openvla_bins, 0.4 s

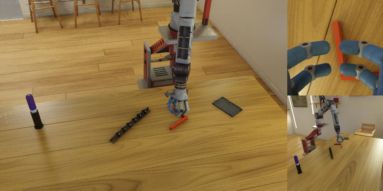R 178 101 1509, -6 94 33, -53 -31 79, 11, tips 18 -14 130, 18 14 131, -18 14 130, -18 -14 131. Base. Camera 1125, 1 -76 -64

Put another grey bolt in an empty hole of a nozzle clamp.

176 124 132 110 81 116 24 128 128 128 128 128 128 128 128 128 128 128 128 128 128 128
